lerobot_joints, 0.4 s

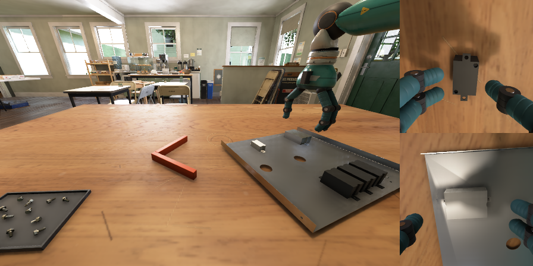R joints 91 64 -64 76 -93 87 12, 597 -307 76, 0 0 -100, -94 -34 0, 93, tips 0 -56 146, 12 54 147, -12 54 147. L joints 73 100 -76 74 -70 67 -13, 436 622 50, 0 0 -100, 100 -4 0, 43, tips 0 29 144, 12 -31 146, -12 -31 146. Torso joints 410. Base. Head 0 24. Camera 192 0 213, 91 0 -41, 0 -100 0
{"right_j1.pos": 90.6, "right_j2.pos": 63.8, "right_j3.pos": -63.8, "right_j4.pos": 75.8, "right_j5.pos": -93.4, "right_j6.pos": 87.1, "right_j7.pos": 11.9, "right_grip.pos": 74, "right_thumb_x.pos": 0.0, "right_thumb_y.pos": -55.6, "right_thumb_z.pos": 145.6, "right_index_x.pos": 11.5, "right_index_y.pos": 54.3, "right_index_z.pos": 146.6, "right_middle_x.pos": -11.5, "right_middle_y.pos": 54.2, "right_middle_z.pos": 146.7, "left_j1.pos": 73.3, "left_j2.pos": 100.3, "left_j3.pos": -76.2, "left_j4.pos": 74.0, "left_j5.pos": -70.0, "left_j6.pos": 66.8, "left_j7.pos": -13.3, "left_grip.pos": 34, "left_thumb_x.pos": 0.0, "left_thumb_y.pos": 28.6, "left_thumb_z.pos": 143.8, "left_index_x.pos": 11.5, "left_index_y.pos": -31.4, "left_index_z.pos": 145.8, "left_middle_x.pos": -11.5, "left_middle_y.pos": -31.5, "left_middle_z.pos": 145.7, "t1.pos": 409.6, "forward.pos": 0.0, "left.pos": 0.0, "turn_left.pos": 0.0, "pan.pos": 0.0, "tilt.pos": 24.1}

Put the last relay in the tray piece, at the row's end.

{"right_j1.pos": 90.6, "right_j2.pos": 63.8, "right_j3.pos": -63.8, "right_j4.pos": 75.8, "right_j5.pos": -93.4, "right_j6.pos": 87.1, "right_j7.pos": 11.9, "right_grip.pos": 74, "right_thumb_x.pos": 0.0, "right_thumb_y.pos": -56.1, "right_thumb_z.pos": 145.5, "right_index_x.pos": 11.5, "right_index_y.pos": 54.7, "right_index_z.pos": 146.6, "right_middle_x.pos": -11.5, "right_middle_y.pos": 54.6, "right_middle_z.pos": 146.6, "left_j1.pos": 71.2, "left_j2.pos": 98.2, "left_j3.pos": -76.8, "left_j4.pos": 72.7, "left_j5.pos": -69.8, "left_j6.pos": 63.9, "left_j7.pos": -13.7, "left_grip.pos": 41, "left_thumb_x.pos": 0.0, "left_thumb_y.pos": 34.9, "left_thumb_z.pos": 145.8, "left_index_x.pos": 11.5, "left_index_y.pos": -33.9, "left_index_z.pos": 147.0, "left_middle_x.pos": -11.5, "left_middle_y.pos": -33.8, "left_middle_z.pos": 146.9, "t1.pos": 409.6, "forward.pos": -0.1, "left.pos": -0.1, "turn_left.pos": 0.0, "pan.pos": 0.0, "tilt.pos": 24.2}
